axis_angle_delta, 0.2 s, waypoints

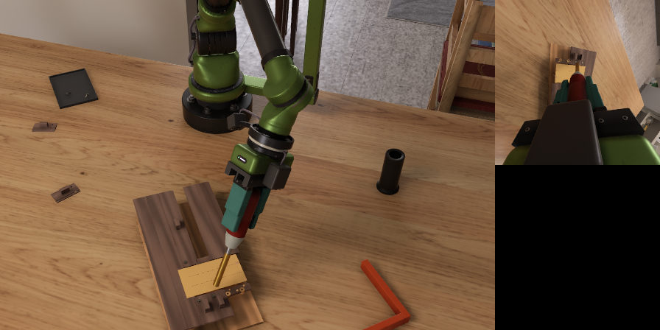R 476 210 183, 46 -20 -87, 74 -45 49, 31. Camera 1050 395 856, -70 -21 -68, -29 96 1

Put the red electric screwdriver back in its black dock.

position: -2.2 1.5 1.5; rotation: 0.84 0.54 0.09 2.8; gripper: 0.0
